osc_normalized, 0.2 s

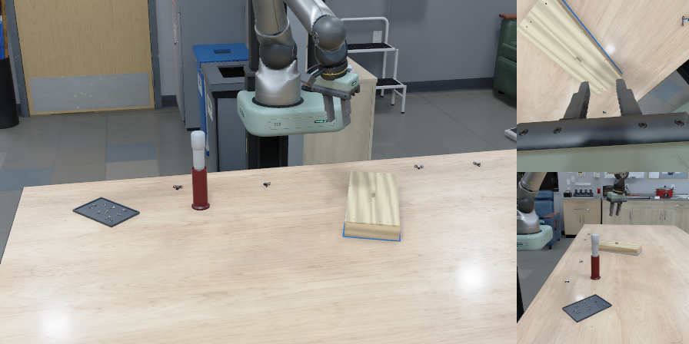R 549 38 250, -14 19 -97, -80 -60 0, 36. Base. Camera 2038 -454 771, -90 18 -39, 19 98 0

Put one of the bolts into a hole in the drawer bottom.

[-0.049, -0.248, 0.024, 0.075, 0.042, -0.196, 0.35, 0.000, 0.000, 0.000]
